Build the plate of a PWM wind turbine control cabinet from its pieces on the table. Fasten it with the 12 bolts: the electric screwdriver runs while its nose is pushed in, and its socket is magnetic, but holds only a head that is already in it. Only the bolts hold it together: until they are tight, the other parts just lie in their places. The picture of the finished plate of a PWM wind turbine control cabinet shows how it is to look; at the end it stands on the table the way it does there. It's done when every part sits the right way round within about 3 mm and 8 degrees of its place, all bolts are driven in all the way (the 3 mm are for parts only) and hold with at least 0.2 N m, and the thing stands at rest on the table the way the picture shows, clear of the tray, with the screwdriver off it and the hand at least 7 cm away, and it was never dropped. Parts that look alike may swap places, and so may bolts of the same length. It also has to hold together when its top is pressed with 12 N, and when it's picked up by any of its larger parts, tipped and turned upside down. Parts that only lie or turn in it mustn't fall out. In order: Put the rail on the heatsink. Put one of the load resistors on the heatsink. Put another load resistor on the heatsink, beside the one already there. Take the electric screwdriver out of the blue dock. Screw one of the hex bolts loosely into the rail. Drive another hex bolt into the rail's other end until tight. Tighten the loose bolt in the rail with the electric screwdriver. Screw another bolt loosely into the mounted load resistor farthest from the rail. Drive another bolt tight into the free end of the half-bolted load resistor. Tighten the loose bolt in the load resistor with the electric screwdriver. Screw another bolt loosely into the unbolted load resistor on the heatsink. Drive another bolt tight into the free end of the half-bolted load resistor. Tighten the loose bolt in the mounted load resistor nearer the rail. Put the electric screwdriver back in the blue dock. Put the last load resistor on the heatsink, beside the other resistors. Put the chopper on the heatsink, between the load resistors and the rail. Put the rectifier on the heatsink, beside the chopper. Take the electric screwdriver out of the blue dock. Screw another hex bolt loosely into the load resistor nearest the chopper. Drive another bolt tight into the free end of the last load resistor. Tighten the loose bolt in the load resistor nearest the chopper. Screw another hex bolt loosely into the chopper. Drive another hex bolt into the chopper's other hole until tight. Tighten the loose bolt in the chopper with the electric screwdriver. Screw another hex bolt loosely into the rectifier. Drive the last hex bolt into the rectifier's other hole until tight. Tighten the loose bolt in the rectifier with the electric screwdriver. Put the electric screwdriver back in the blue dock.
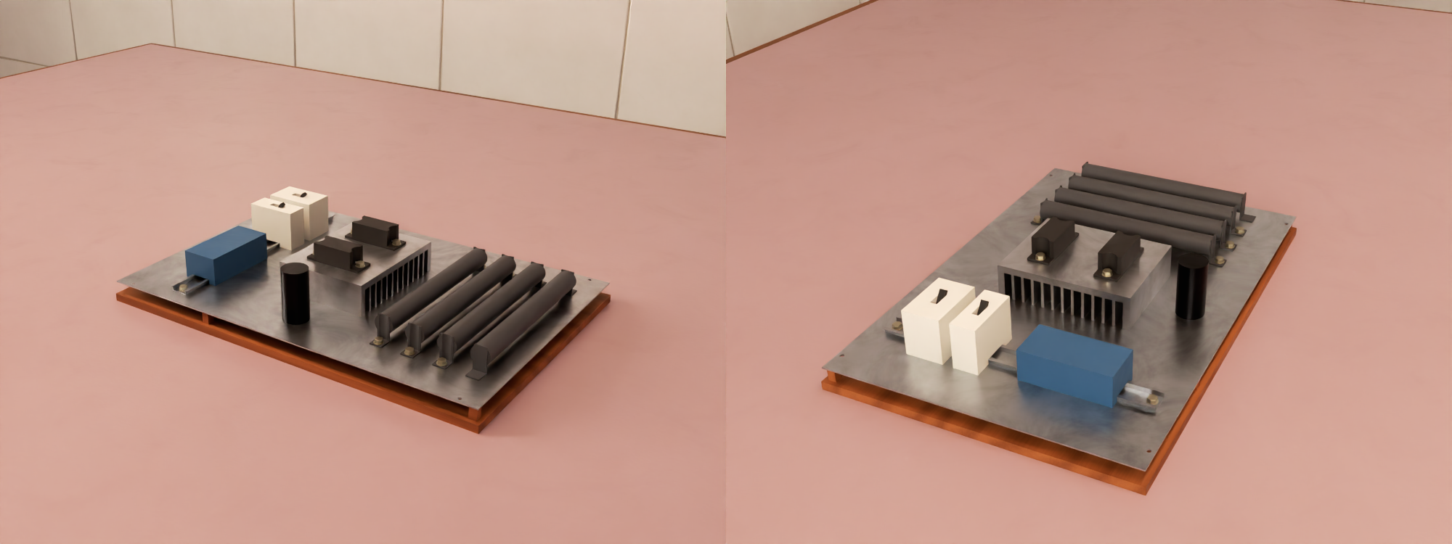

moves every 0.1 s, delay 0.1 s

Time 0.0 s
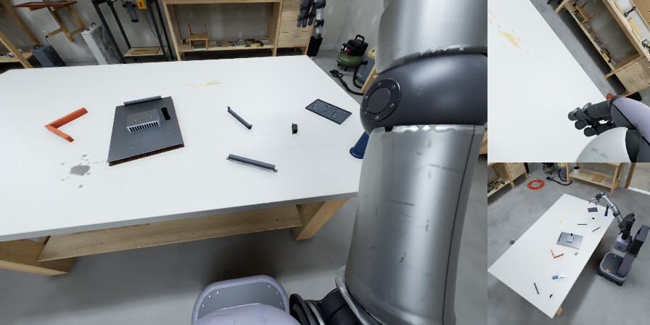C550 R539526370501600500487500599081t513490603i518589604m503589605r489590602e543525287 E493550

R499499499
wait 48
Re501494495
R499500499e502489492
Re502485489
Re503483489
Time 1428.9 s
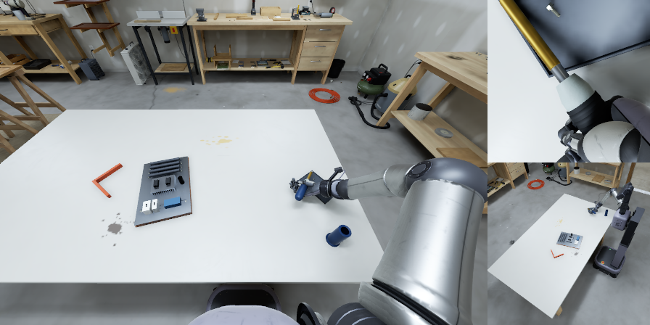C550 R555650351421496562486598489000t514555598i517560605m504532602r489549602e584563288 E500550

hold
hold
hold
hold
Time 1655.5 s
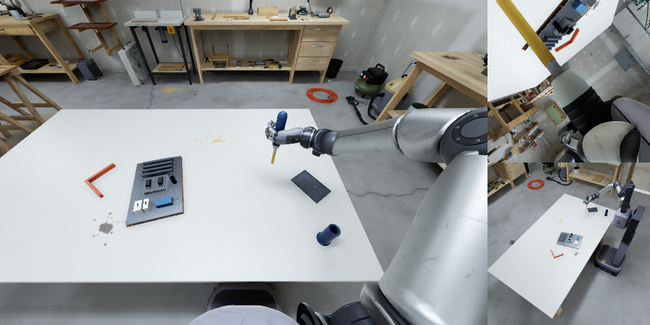C550 R528595367464507593409516463000t514555598i517560605m504532602r490544600e570534282 E500550

R536521483494497492500
R545528479493497490500
R551533477491496489500
R554535475491496488500
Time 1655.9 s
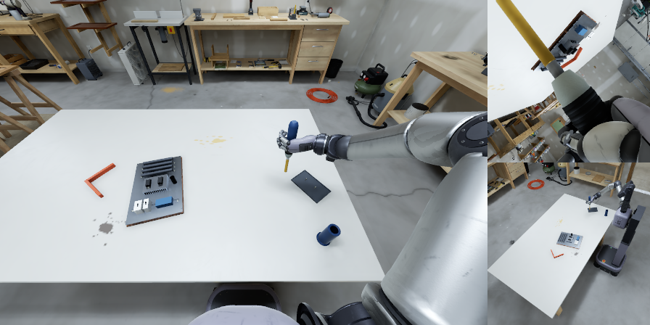C550 R540603362462516591411522459000t514555598i517560605m504532602r490544600e572534281 E500550

R555535475491496487500
R555535475491496487500
R554535474491496487500
R553534474491496487500
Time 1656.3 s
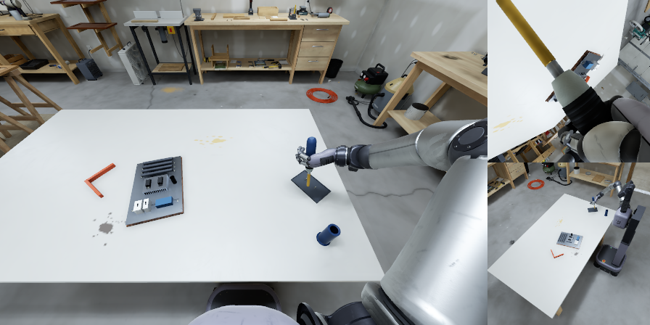C550 R557614354461530587417529453000t514555598i517560605m504532602r490544600e574537281 E500550

R552532475491496488500e511515505
R548529477491497489500
R541524481493497490500
R529517485495498492500t501513493
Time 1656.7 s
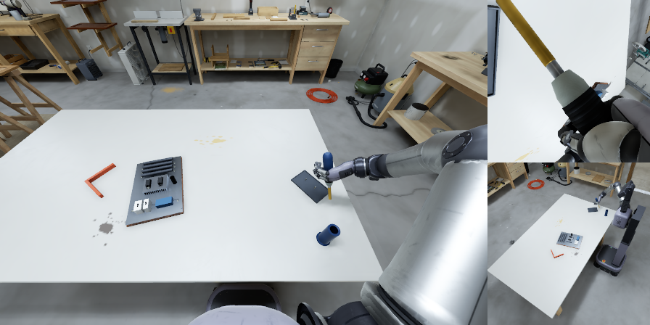C550 R574626346462542582423535446000t514555598i517560605m504532602r490544600e577541283 E500550

R517510491
R508504495498499497500t502514492m501496498
Rt502518488i500495499
Rt503520487
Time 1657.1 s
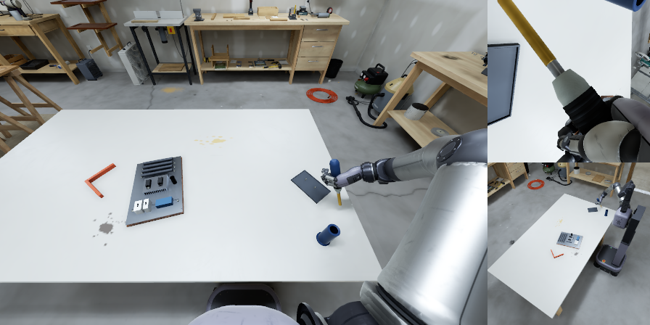C550 R580630344463547580426537444000t514551601i517560604m504533602r490544600e579544284 E500550

Rt502517489
R499498499t502513492
Rt502511493i500493499
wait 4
Rt501512493m501495497
hold
hold
Rt502514491
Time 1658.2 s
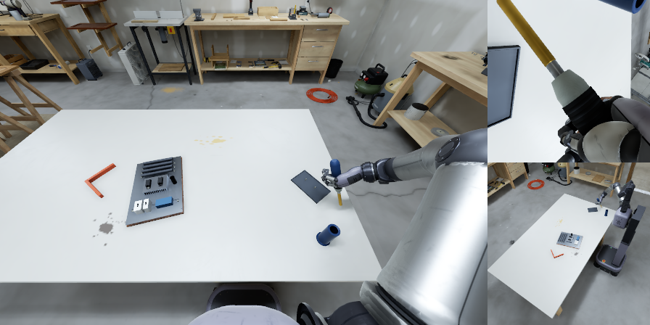C550 R580630343463547580426537444000t514555598i518560605m504533602r490544600e578544284 E500550

hold
hold
Rt502512492
hold
hold
Rt501511493
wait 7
Rt502511494
hold
R499498501500500501500t502512493i499494499
R498498504502500504500t502514491
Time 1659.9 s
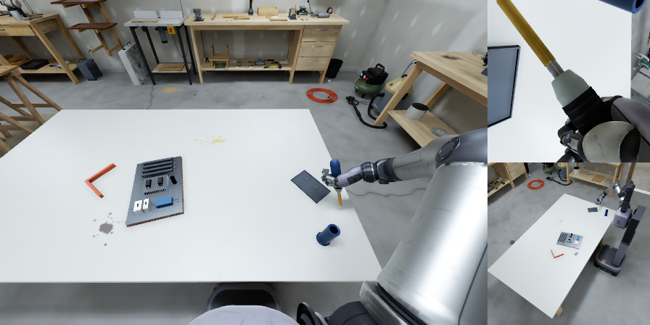C550 R580630343463547580426537444000t514554599i518560605m504532602r490544600e578544284 E500550

R498498509504500507500
R497498515507500511500t502513492
R497498519509500514500
R496498523511500517500
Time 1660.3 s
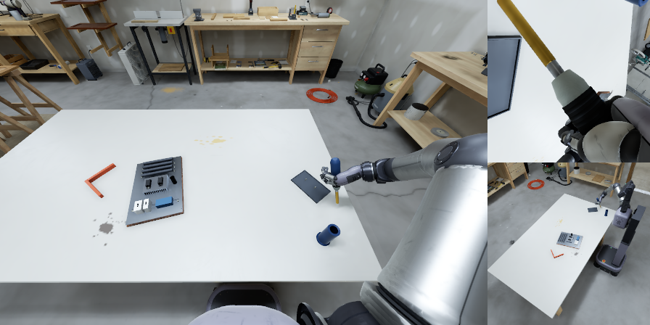C550 R579629346460542581424534445000t514555598i517561605m504532602r490544600e581547284 E500550

R496498524512500518500
R496498525512501518500
R496498523511501517500
R496498520510501514500
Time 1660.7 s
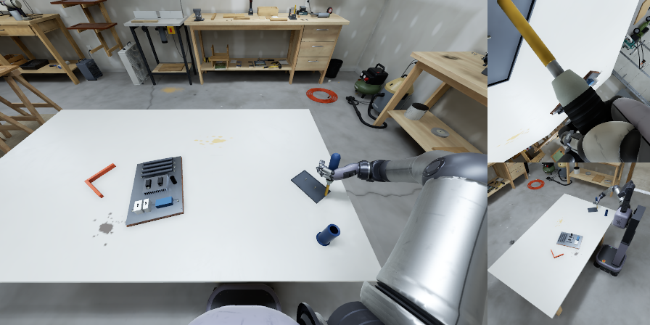C550 R578629354453523585418525448000t514555598i517560605m504532602r490544600e585559286 E500550

R496498515507500510500
R497498509505500506500
hold
R499498501
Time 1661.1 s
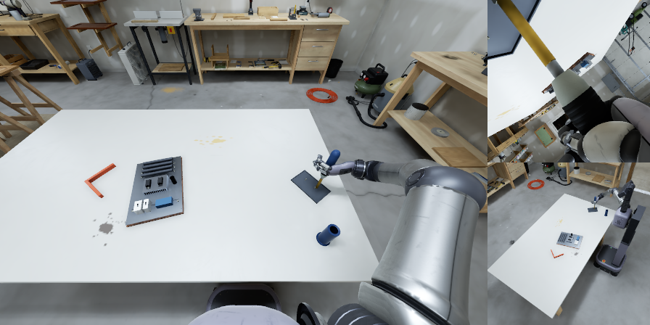C550 R577628360451509587415519450000t514555598i517560605m504532602r490544600e586568288 E500550

R499498499500501501500
Rm501495497
hold
hold
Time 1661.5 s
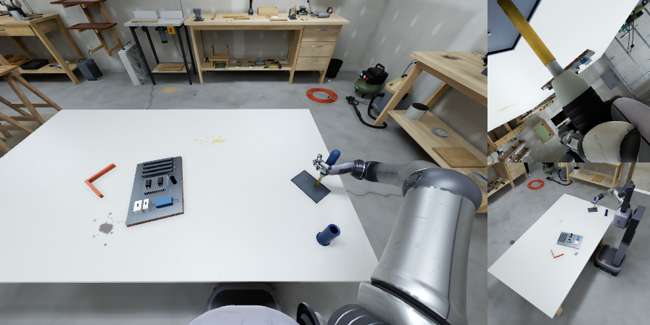C550 R577628360452507587415518451000t514555598i517560605m504532602r490544600e587569288 E500550

hold
R499499499
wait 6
R499499499
R499500500
R499501500
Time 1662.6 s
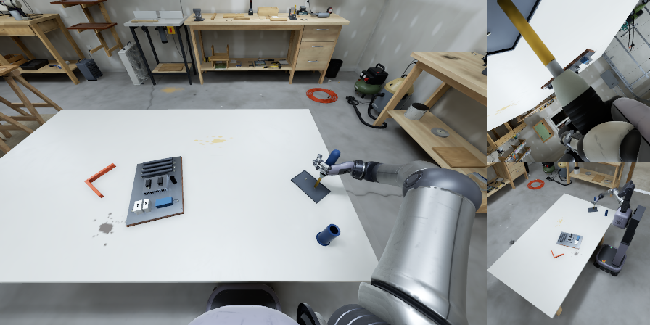C550 R577628360452507587414518451000t514555598i517560605m504532602r490544600e587569288 E500550

R499501499
R499501499
hold
R499501499
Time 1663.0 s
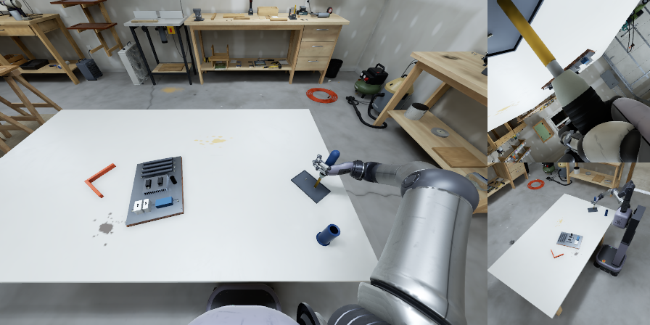C550 R577629361452507587414518451000t514555598i517560605m504532602r490544600e587570288 E500550

hold
R500501500500502499500
R502500500500506499500
R504500500500512500500
R505499500500517500500e511484486
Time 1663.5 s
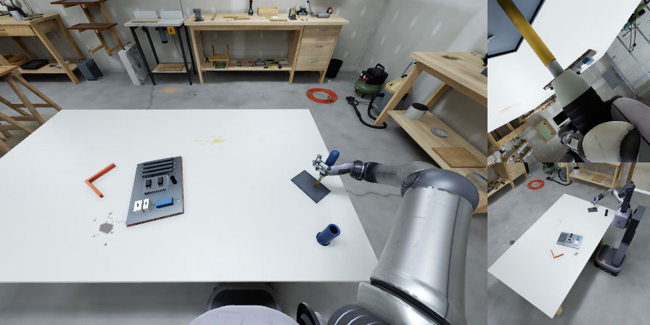C550 R577629361454508588414518453000t514555598i517560605m504532602r490544600e587569288 E500550

R506499500500521500500
R506499499500523500500
R505499499500523500500
R505499498500523500500
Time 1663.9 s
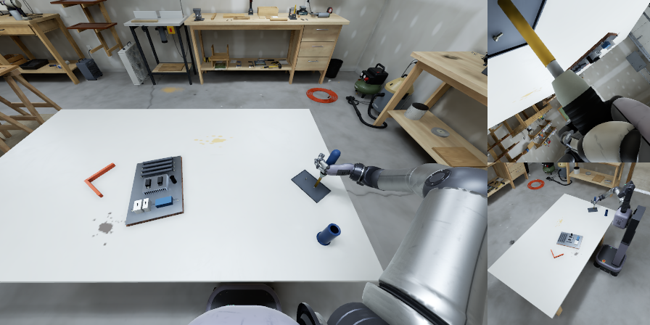C550 R580628362473508596406518472000t514555598i517560605m504532602r490544600e590563283 E500550

R505499498500523500500
R506499498500524500500
R505499497500523500500
R505499497500523500500
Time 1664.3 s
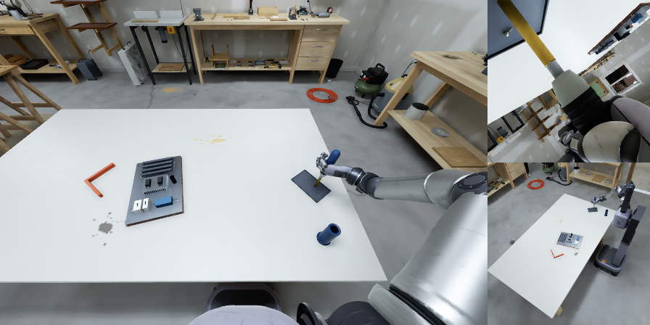C550 R583628361499507600402518497000t514555598i517560605m504532602r490544600e593558277 E500550

R504499497499523500500
R504499496499521499500e511500484
R502499496499517500500
R501499497499511500500
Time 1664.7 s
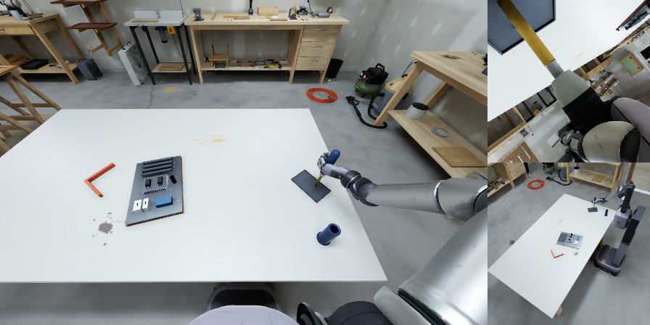C550 R585628361524507597404518522000t514555598i517560605m504532602r490544600e597557272 E500550

R500499498499506500500
R500497499
R499496499i500494499
R499494499500501500500
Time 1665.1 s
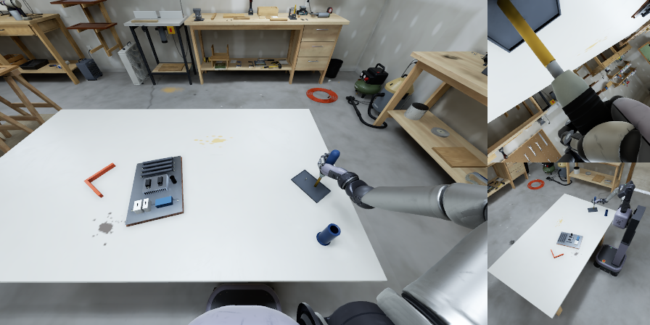C550 R586629360533507594407518531000t514555598i517560605m504532602r490544600e598557270 E500550

hold
R499495499500499500500
R498497500500496500500
R497497501500491500500
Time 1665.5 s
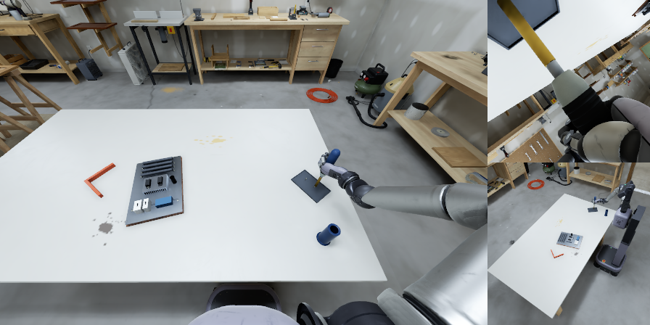C550 R586627360534507594407519532000t514555598i517560605m504532602r490544600e598556269 E500550

R495498502500484500500
R494499502500479500500
R492499502500475500500
R491500501499474500500
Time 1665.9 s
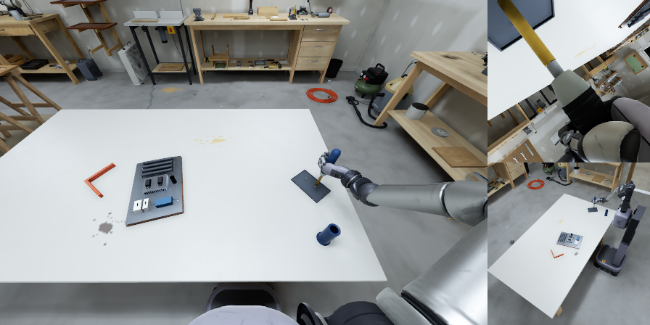C550 R585627361520506598404518519000t514555598i517560605m504532602r490544600e597556271 E500550

R491499501499473500500
R491499501499473500500
R491499500499473500500
R491499499499473500500
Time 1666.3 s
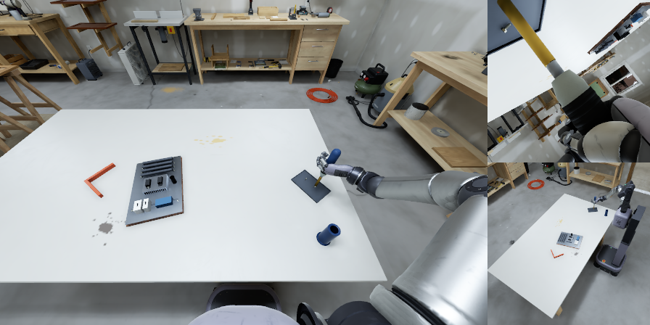C550 R582627361491507599402518490000t514555598i517560605m504532602r490544600e593558277 E500550

R491499498499473500500
R492499498500475500500
R493499497500480500500
R495499498500486500500
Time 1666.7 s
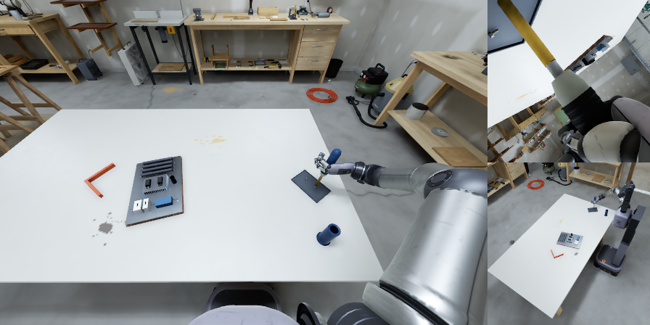C550 R579627361463507593409518462000t514555598i517560605m504532602r490544600e589565284 E500550

hold
R498500498
R499501498
R499503499
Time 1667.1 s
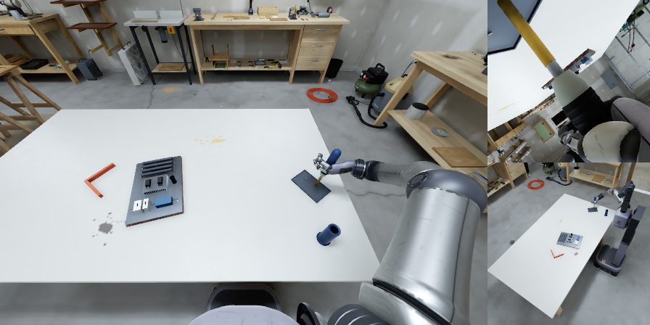C550 R577628361452507587415518451000t514555598i517560605m504532602r490544600e588569287 E500550

R499502499
R499501500500501500500
R500500500499504500500
R501500500499509500500
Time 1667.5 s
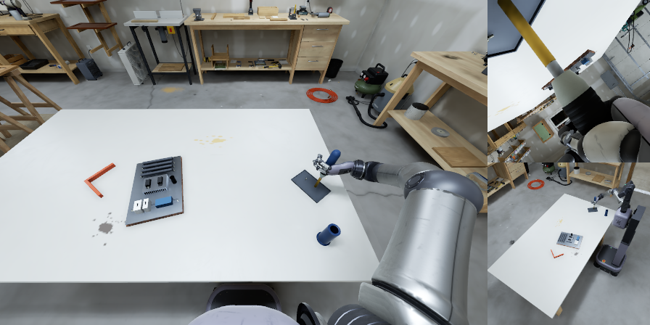C550 R577629361452507587415518451000t514555598i517560605m504532602r490544600e588570287 E500550

R504500500500516500500
R505500500500521499500
R506500499500524499500e515479479
R506500499500526500500
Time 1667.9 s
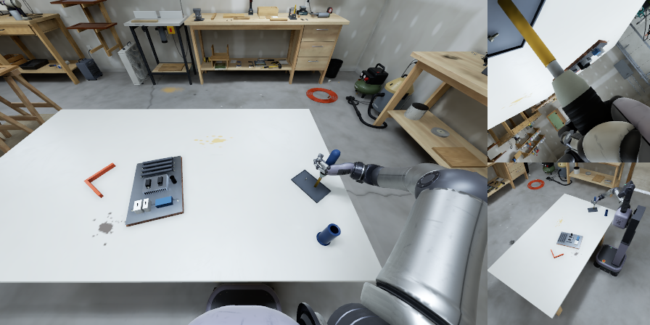C550 R579629361465507593409518464000t514555598i517560605m504532602r490544600e589565285 E500550

R506499498500526500500
R506499498500527500500
R507499498500526500500
R507499497500526500500
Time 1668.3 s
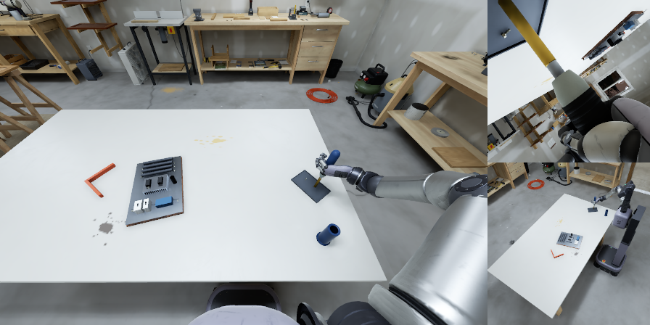C550 R582629361493507599402518492000t514555598i517560605m504532602r490544600e594560277 E500550

R506499496499526500500
R505499496499525500500
R503500496499520500500
R501500496499514500500
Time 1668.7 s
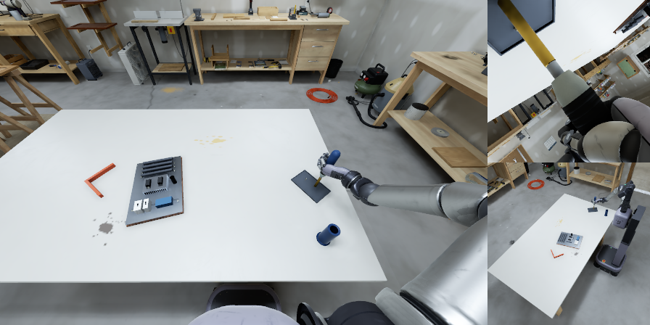C550 R585629361522507597404518520000t514555598i517560605m504532602r490544600e598559270 E500550

R500499497
R499498498
R499496499
R499495499
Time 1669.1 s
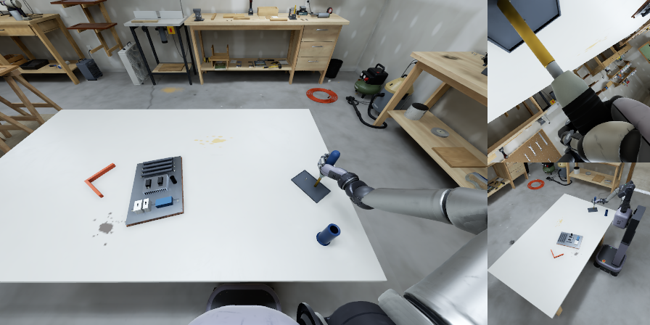C550 R586629360533507594407518532000t514555598i517560605m504532602r490544600e600559268 E500550

hold
hold
R499497500
hold
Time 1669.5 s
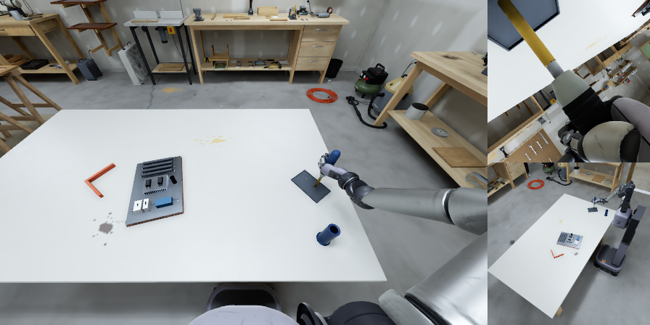C550 R586628360534507594407518532000t514555598i517560605m504532602r490544600e600558268 E500550

R499498500
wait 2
R499498499
R499497500
R498497500500497500500
R496497500500492500500e501502500
R495498501500486500500
